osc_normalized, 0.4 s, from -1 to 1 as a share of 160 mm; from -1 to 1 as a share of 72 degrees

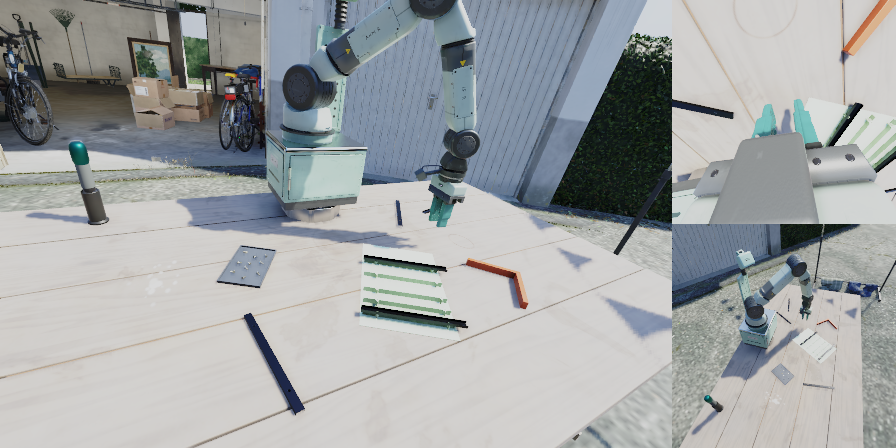R 309 263 85, 0 0 -100, 99 -12 1, 27. Camera 861 -373 451, -77 43 -47, 43 90 11

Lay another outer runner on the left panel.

[-0.415, 0.428, -0.013, 0.001, 0.002, 0.067, 0.42]
